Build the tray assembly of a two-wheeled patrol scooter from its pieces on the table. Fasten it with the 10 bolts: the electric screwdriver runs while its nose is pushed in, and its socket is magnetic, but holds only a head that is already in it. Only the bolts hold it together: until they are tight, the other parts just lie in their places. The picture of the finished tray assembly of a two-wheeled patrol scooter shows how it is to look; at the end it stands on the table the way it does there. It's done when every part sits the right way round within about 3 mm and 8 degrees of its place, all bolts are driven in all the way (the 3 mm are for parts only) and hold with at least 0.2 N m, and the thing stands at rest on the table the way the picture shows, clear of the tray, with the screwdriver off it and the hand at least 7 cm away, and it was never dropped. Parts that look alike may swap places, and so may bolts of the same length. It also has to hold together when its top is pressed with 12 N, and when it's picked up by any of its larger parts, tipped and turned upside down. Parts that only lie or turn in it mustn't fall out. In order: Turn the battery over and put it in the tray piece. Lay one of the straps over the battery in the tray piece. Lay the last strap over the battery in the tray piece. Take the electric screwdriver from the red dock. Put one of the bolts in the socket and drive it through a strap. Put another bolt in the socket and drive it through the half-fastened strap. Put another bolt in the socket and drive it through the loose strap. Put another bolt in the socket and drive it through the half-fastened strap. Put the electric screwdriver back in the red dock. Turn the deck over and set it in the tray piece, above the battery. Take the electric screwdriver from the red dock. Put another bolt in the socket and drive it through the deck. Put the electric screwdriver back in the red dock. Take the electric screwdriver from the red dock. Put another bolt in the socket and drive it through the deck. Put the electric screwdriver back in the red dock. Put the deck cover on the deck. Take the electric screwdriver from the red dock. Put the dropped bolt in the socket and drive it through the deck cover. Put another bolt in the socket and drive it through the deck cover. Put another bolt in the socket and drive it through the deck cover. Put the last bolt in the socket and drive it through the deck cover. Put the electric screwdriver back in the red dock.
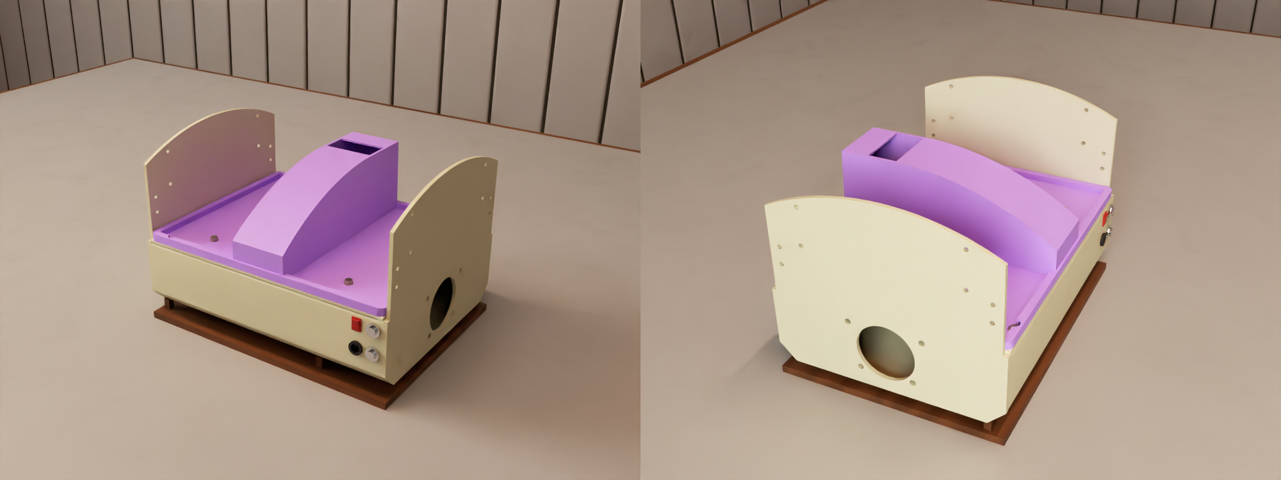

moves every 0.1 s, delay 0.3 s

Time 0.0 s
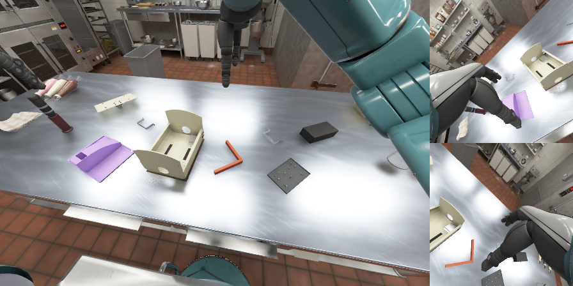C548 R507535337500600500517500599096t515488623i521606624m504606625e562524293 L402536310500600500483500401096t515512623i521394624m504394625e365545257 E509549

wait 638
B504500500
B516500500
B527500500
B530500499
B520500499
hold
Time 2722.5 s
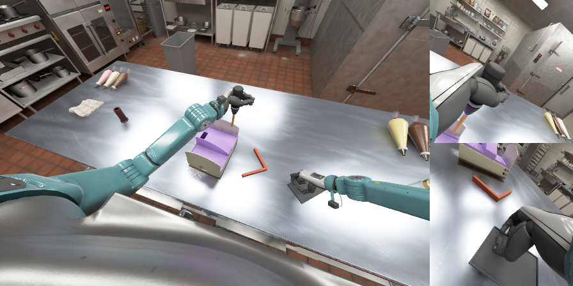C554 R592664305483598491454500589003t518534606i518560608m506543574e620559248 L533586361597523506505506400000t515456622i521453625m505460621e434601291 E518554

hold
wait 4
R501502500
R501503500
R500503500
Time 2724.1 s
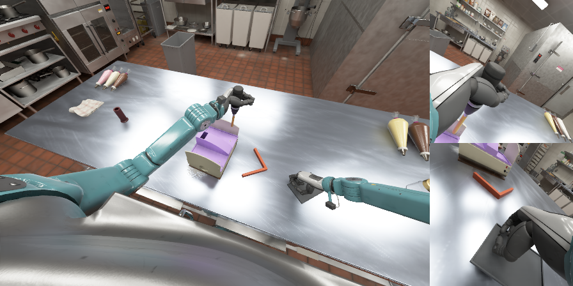C554 R592667305483598491453500589002t518534606i518559608m506543574e618562248 L533586361597523506505506400000t515456622i521453624m505460621e434601291 E518554

Ri500501500
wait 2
R501500499i499501500
R502500498
R502501497
R501501497i500499500
R501502496
R502502496
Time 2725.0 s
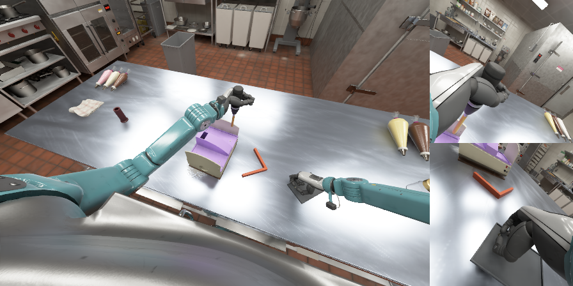C554 R593667305483598491454500589003t518534606i518560608m506543574e619562248 L533586361597523506505506400000t515456622i521453624m505460621e434601291 E518554

R502501496
R502501495
R502501496
R502501497
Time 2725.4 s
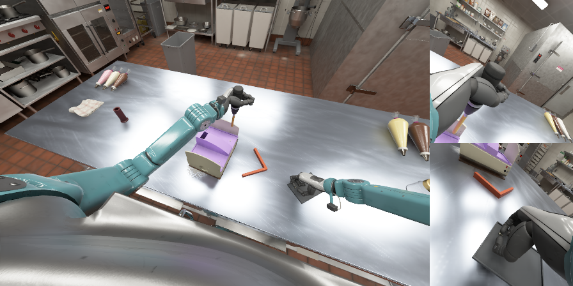C554 R593667304483598492454499589003t518534606i518560608m506543574e619562247 L533586361597523506505506400000t515456622i521453624m505460621e434601291 E518554

R501500498
R501500498
hold
hold
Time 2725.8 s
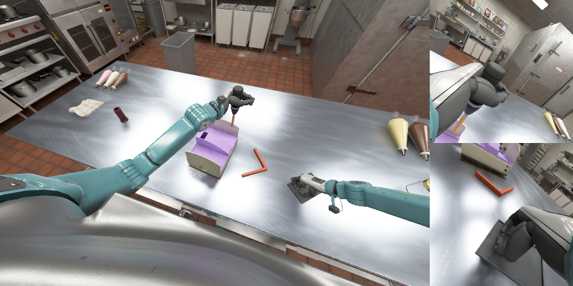C554 R594667302483598491454500589002t518534606i518560608m506543574e620562246 L533586361597523506505506400000t515456622i521453624m505460621e434601291 E518554

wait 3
Li496534477
hold
R499498501
R499492501
R501489502499500502500
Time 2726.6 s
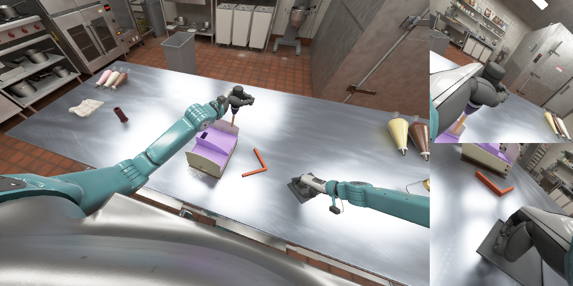C554 R594667302483598491454500589002t518534606i518560608m506543574e620562245 L533586361597523506505506400000t515456622i521452625m505460621e434601291 E518554

R505491503497500505500
R507494503496500507500
R508494504496500508500
R508494504496500508500e496507503
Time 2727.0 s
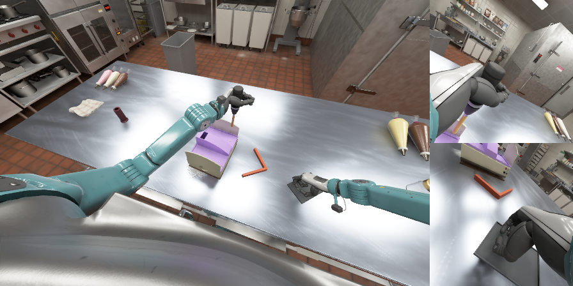C554 R594664302481598490454500589002t518534606i518560608m506543574e621560246 L533586361597523506505506400000t515456622i521452625m505461621e434601291 E518554

R507494504495500508500
R507495503495500508500e493511503
R507495504496500509500
R506496503496500508500
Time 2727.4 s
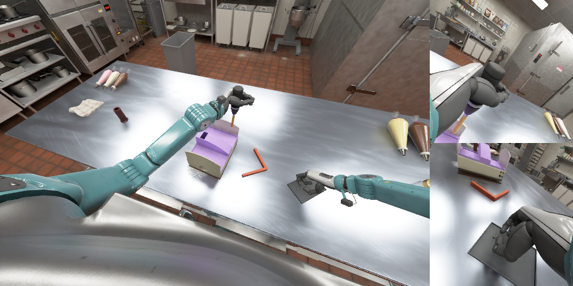C554 R597662304471595485454500589002t518534606i518560608m506543574e619561248 L533586361597523506505506400000t515456622i521452625m505461621e434601291 E518554

R505496504496500507500
R504497503497500504500
R502499501499500502500
hold
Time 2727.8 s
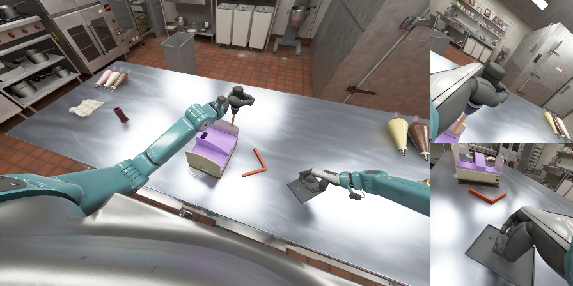C554 R600659305459588478453500588002t518534606i518560608m506543574e615566251 L533586361597523506505506400000t515456622i521452625m505461621e434601291 E518554

hold
hold
hold
hold
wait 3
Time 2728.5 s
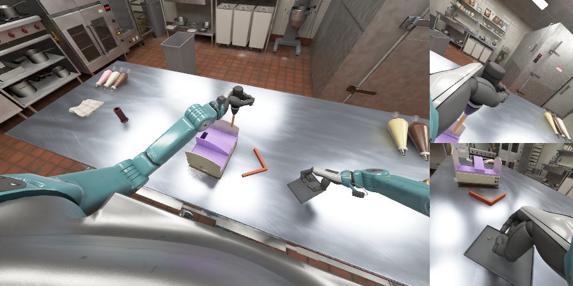C554 R600659306456587477453500588002t518534606i518560608m506543574e613569252 L533586361597523506505506400000t515456622i521452625m505461621e434601291 E518554

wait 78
R500496500 L500498500
R500485500 L500493500
R500472499 L500489499
R500460499e524465484 L500492499
R500452499
R500449500e518466480
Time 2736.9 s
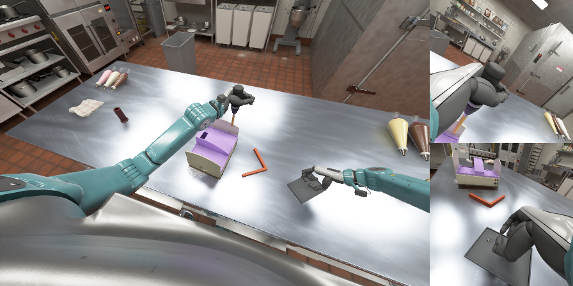C554 R600655306456587477453500588002t518534606i518560608m506543574e615566251 L533585361597523506505506400000t515456622i521453625m505461621e434601291 E518554

R499450501
R499452499e511475480
R499456498
R500466499 L500499500
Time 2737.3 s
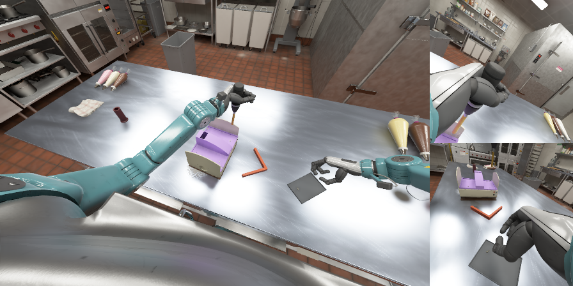C554 R600634305456587477454500589002t518534606i518560608m506543574e624550244 L533583361597523506505506400000t515456622i521453625m505461621e434601292 E518554

R500478499
R500490499
hold
hold
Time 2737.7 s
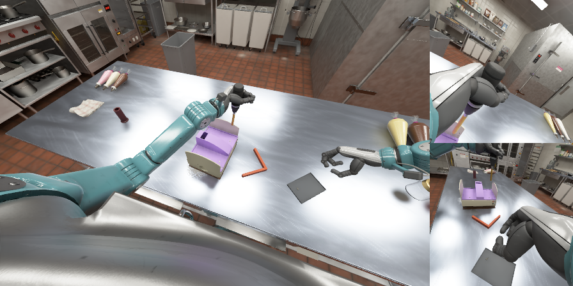C554 R600618305456587477453500589002t518534606i518560608m506543574e628541237 L533584361597523506505506400000t515456622i521453625m505461621e434601292 E518554

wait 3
B500499502
B499492511
B497481526
B496469542
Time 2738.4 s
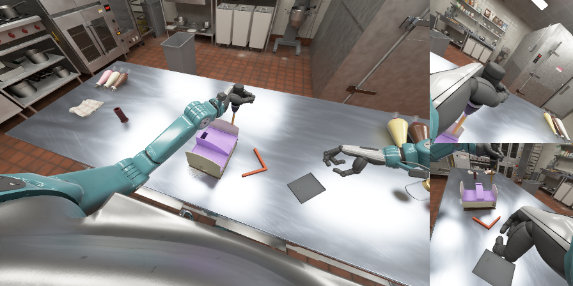C554 R600617305456587477453500588002t518534606i518560608m506543574e628540236 L533584361597523506505506400000t515456622i521453625m505461621e434601292 E518554

B495460555
B494454563
B494452565
B495455562
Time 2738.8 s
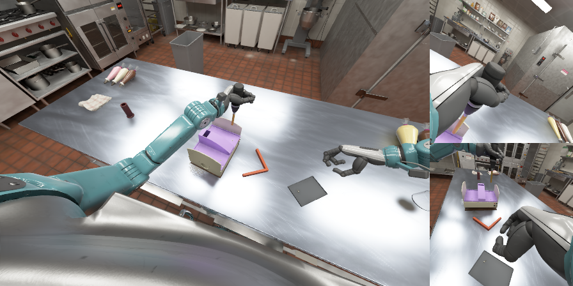C554 R600617305456587477453500588002t518534606i518560608m506543574e630540237 L533584361597523506505506400000t515456622i521453625m505461621e435601289 E518554

B496461554
B496470542
B497481527
hold
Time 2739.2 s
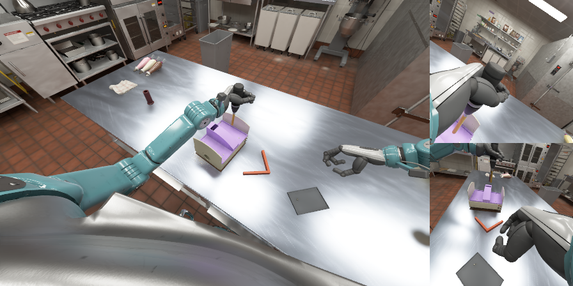C554 R600617305456587477453500588002t518534606i518560608m506543574e630540238 L533584361597523506505506400000t515456622i521453625m505461621e435601289 E518554

hold
hold
hold
hold
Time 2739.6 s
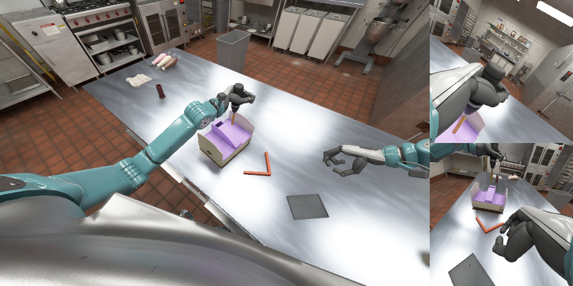C554 R600617305456587477453500588002t518534606i518560608m506543574e628540236 L533584361597523506505506400000t515456622i521453625m505461621e434601292 E518554

hold
hold
hold
hold
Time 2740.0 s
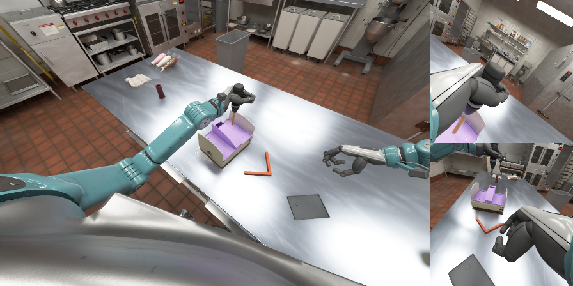C554 R600617305456587477453500588002t518534606i518560608m506543574e628540236 L533584361597523506505506400000t515456622i521453625m505461621e434601292 E518554

hold
hold
hold
hold
E492500
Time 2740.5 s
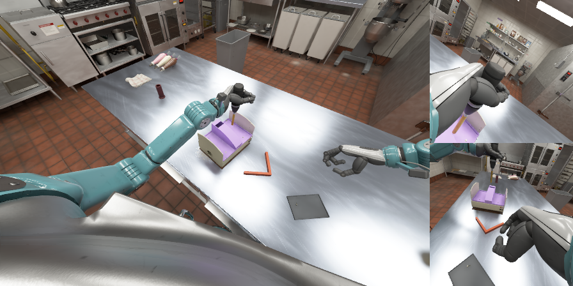C554 R600617305456587477453500588002t518534606i518560608m506543574e628540236 L533584361597523506505506400000t515456622i521453625m505461621e434601292 E518554

E471502
E439504
E406507
E380509
E365510
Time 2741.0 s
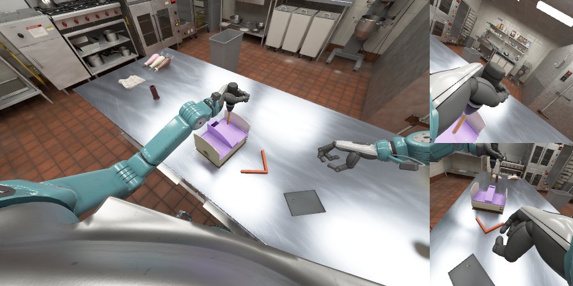C554 R595617312458587474447500585002t518534606i518560608m506543574e628540245 L524584363596523513512506401000t515456622i521453625m505461621e431601287 E514555

E363511
E374510
E398508
E433505
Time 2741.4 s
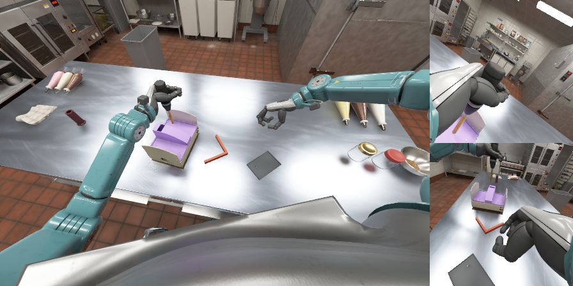C556 R543616350476587456412500548002t518534606i518560608m506543574e605539308 L456583360577523559560506420000t515456622i521453625m505461621e412600247 E484557

hold
hold
hold
hold
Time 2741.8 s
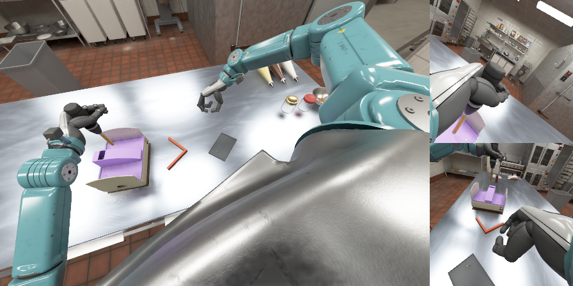C558 R491615358496587450400500507002t518534606i518560608m506543574e565538345 L408582331546523586587506451000t515456622i521453625m505461621e414600211 E460559

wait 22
R500501499
R502509497500497500500
R504518494500493500500
R505529489500489500500
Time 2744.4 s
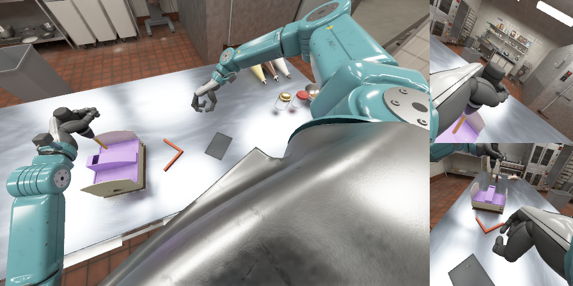C558 R488615358498587450400500505002t518534606i518560608m506543574e562538347 L405582329544523587589506454000t515456622i521453625m505461621e415600208 E458559

R505537484500486500500
R506541483500485500500
R508541483500485500500
R508542482500484500500
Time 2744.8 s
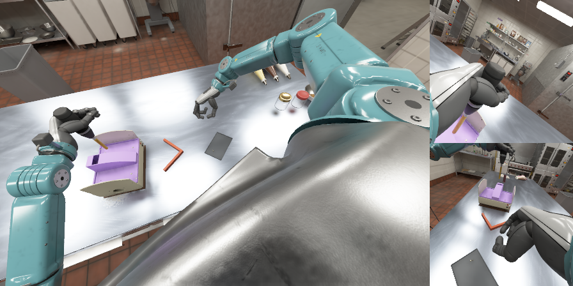C558 R489625355504587450400500492002t518534606i518560608m506543574e558542348 L405582329544523587589506454000t515456622i521453625m505461621e415600208 E458559

R508542481500485500500
R506539483500487500500
R505533487501489500500
R502526493
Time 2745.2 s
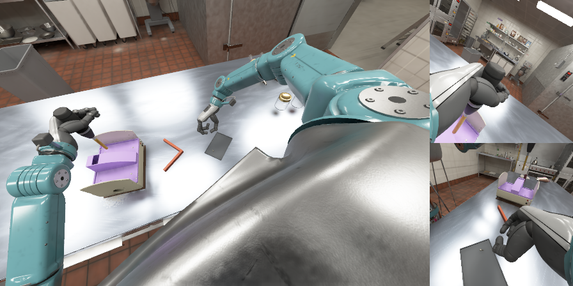C558 R493643347515587452405500469002t518534606i518560608m506543574e549554347 L405582329544523587589506454000t515456622i521453625m505461621e415600208 E458559

R500520498500498499500
R499511500
hold
hold
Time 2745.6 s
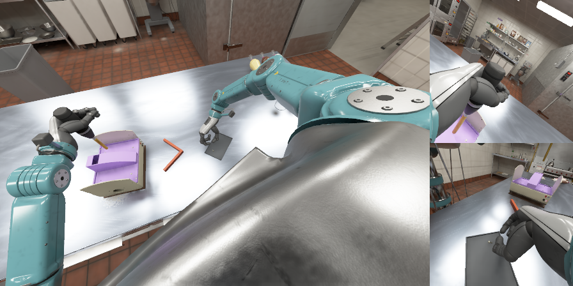C558 R495656343521587455409500458002t518534606i518560608m506543574e541565344 L405582329544523587589506454000t515456622i521453625m505461621e415600208 E458559

hold
hold
hold
hold
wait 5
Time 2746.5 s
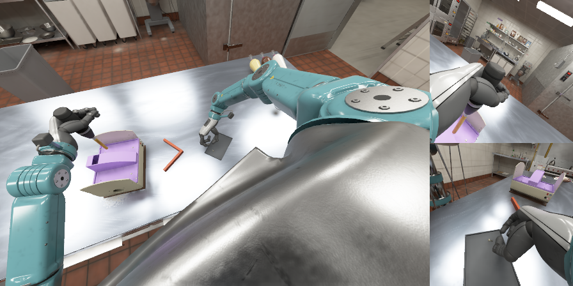C558 R494658343522586455409500458002t518534606i518560608m506543574e539567342 L405582329544523587589506454000t515456622i521453625m505461621e415600208 E458559

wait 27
Li496534476
hold
hold
hold
hold
hold
R501500499
R503504495500501500500
R506509491501502501500
R507511490501502501500
R505511492500502500500
R503512496
R501513498
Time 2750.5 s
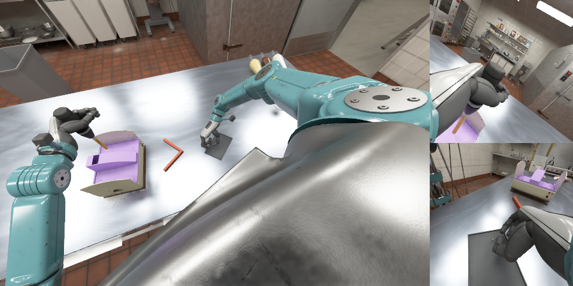C558 R496660340520587455409500459002t518534606i518560608m506543574e541568342 L405582329544523587589506454000t515456622i521453625m505461621e415600208 E458559

R500509499
hold
hold
hold
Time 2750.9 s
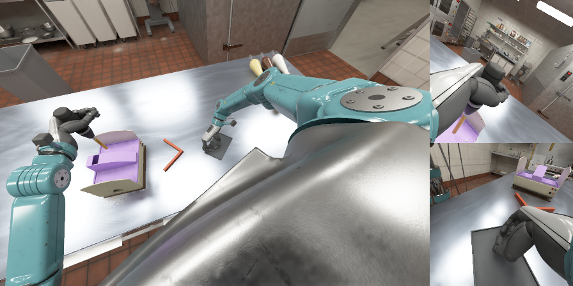C558 R497665338520587454408500460002t518534606i518560608m506543574e541571340 L405582329544523587589506454000t515456622i521453625m505461621e415600208 E458559

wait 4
R501502501
R501503501
R500503499
R500500500
hold
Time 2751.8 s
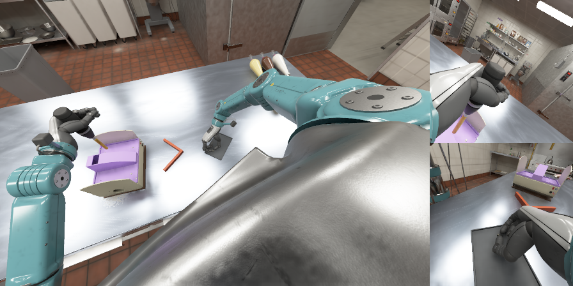C558 R497666339520587454408500461002t518534606i518560608m506543574e540572340 L405582329544523587589506454000t515456622i521453625m505461621e415600208 E458559

hold
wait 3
Ri500501500
hold
hold
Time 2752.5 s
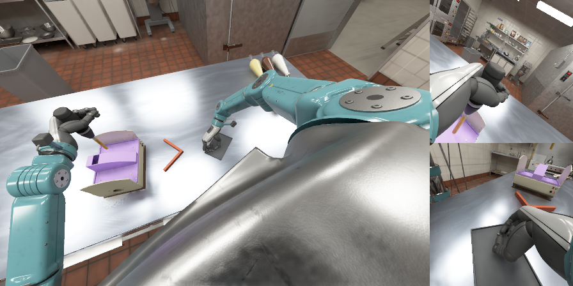C558 R497666339520587454408500460002t518534606i518560608m506543574e540573340 L405582329544523587589506454000t515456622i521453625m505461621e415600208 E458559

R500500499
hold
R500501500
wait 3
Ri500499500
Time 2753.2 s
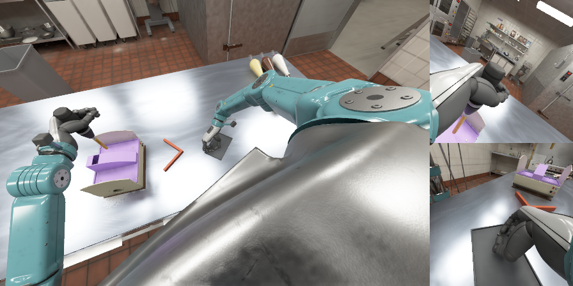C558 R497666339520587454408500460003t518534606i518560608m506543574e540573340 L405582329544523587589506454000t515456622i521453625m505461621e415600209 E458559

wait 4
R500501500
R500502500t500503499i500497499m500500498
Rm500500497
R500503500t500503499m500500497
Ri500498500m500500497
Ri500499500m500500497
Rt499501500i500499500m500500497
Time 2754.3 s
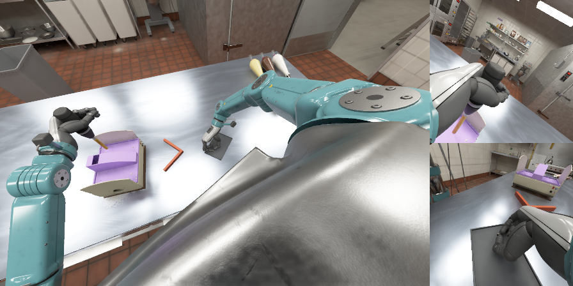C558 R497667339520587454408500460000t518536605i519557607m506543572e540573339 L405582329544523587589506454000t515456622i521453625m505461621e415600209 E458559

Ri500499500m500500497
Rt499501500m500500497
R501502499
Rt500501500m500501498
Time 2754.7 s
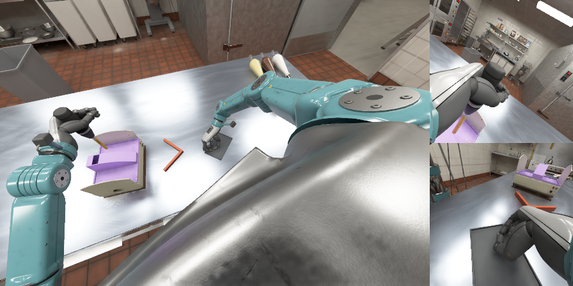C558 R497667339520587454408500460000t518538605i519555606m507543568e539573339 L405582329544523587589506454000t515456622i521453625m505461621e415600209 E458559

Ri500499501
hold
Rt500501501
hold
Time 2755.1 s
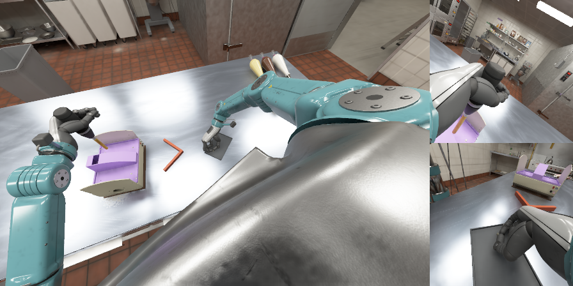C558 R497667339520587454408500461000t518539604i519554606m507544565e539573339 L405582329544523587589506454000t515456622i521453625m505461621e415600209 E458559

Rt499502500i500499500
hold
hold
hold
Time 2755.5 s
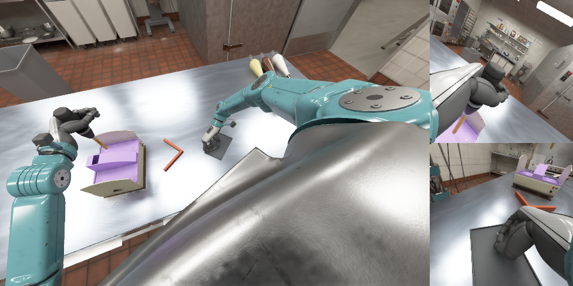C558 R497667339520587454408500461000t519539605i519554606m507544565e539573339 L405582329544523587589506454000t515456622i521453625m505461621e415600209 E458559

hold
hold
hold
Rt500501500
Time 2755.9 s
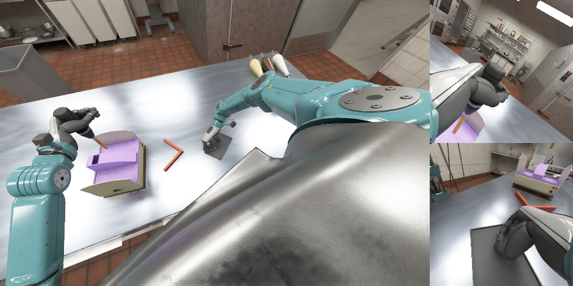C558 R497667339520587454408500460000t518540605i519554606m507544565e539573339 L405582329544523587589506454000t515456622i521453625m505461621e415600209 E458559

R501501500
hold
R501500500
R501499500
R501498500
R500496500i500498500
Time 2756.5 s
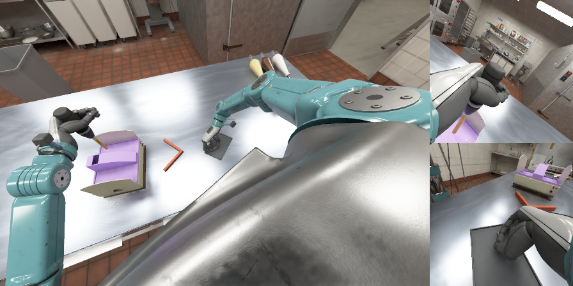C558 R497667339520587454408500460000t518540605i519554606m507544565e539573339 L405582329544523587589506454000t515456622i521453625m505461621e415600209 E458559

R500494500
R500493500t500502500
R500492500
R500494500t500503499
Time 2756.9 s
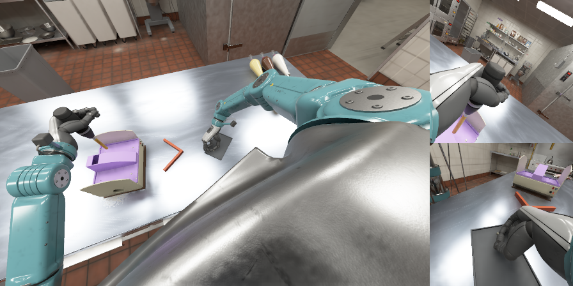C558 R497666339520587454408500460000t518540605i519553607m507544565e540572340 L405582329544523587589506454000t515456622i521453625m505461621e415600208 E458559

R500497500i501497499
hold
hold
hold
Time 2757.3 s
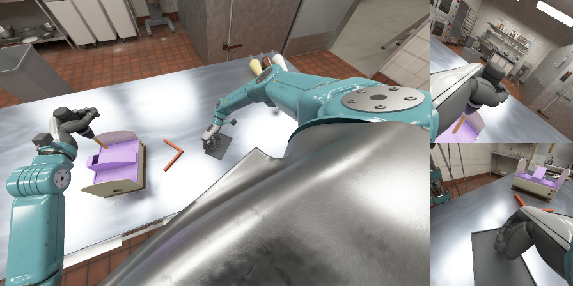C558 R497663339520587454408500460000t518540606i519553607m507544565e542569341 L405582329544523587589506454000t515456622i521453625m505461621e415600208 E458559

hold
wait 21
Rt501503499
hold
hold
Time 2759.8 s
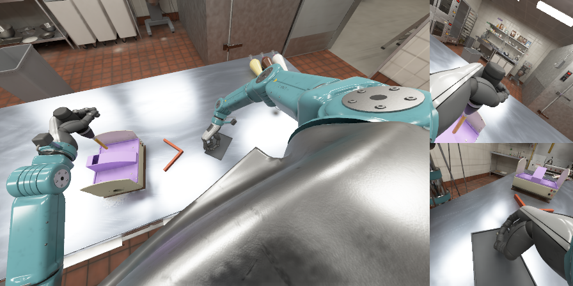C558 R497663339520587454408500460000t518540606i520553608m507544565e542569341 L405582329544523587589506454000t515456622i521453624m505461621e415600208 E458559

hold
Ri500497498
hold
hold
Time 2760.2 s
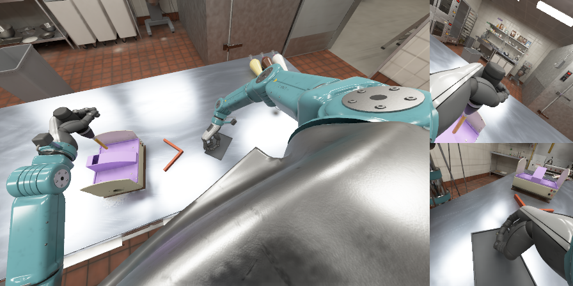C558 R497663339520587454408500460000t519540606i520553608m507544565e542569341 L405582329544523587589506454000t515456622i521453624m505461621e415600208 E458559

hold
hold
hold
hold
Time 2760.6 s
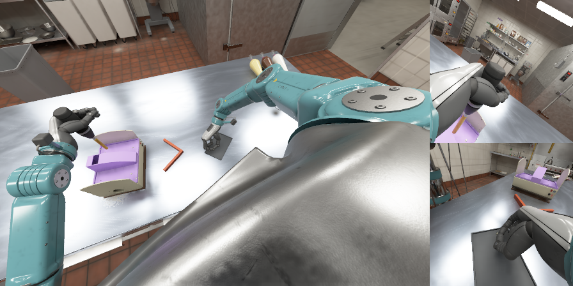C558 R497663339520587454408500460000t519540606i519553608m507544565e542569341 L405582329544523587589506454000t515456622i521453624m505461621e415600208 E458559

hold
hold
Li496534477
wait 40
Rt500503498
hold
hold
hold
hold
hold
hold
hold
hold
hold
hold
hold
R500496500
R500485500
R498472500498501500500
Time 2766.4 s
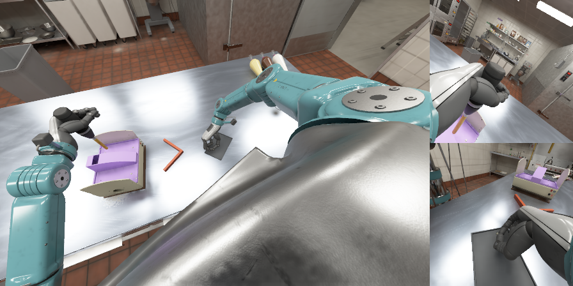C558 R497663339520587454408500460000t519540606i519553608m507544565e542569341 L405582329544523587589506454000t515456622i521452625m505461621e415600208 E458559

R493460501494504499500
R486454503489508498500
R480453504484513498500
R477453504480516498500
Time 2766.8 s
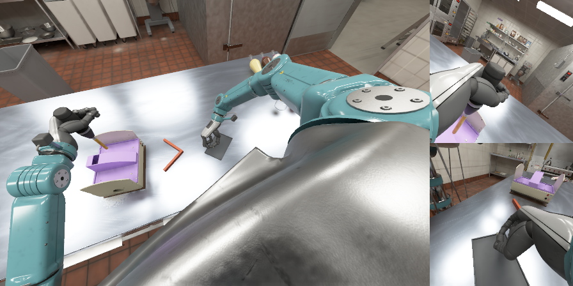C558 R496654339519586452408500462000t519540606i519553608m507544565e545564344 L405582329544523587589506454000t515456622i521452625m505461621e415600208 E458559

R475453503479516498500
R475454501479516498500 L503498501499501500500
R476456501479517498500 L510492506499505500500
R476460502479517498500 L520485512500510500500
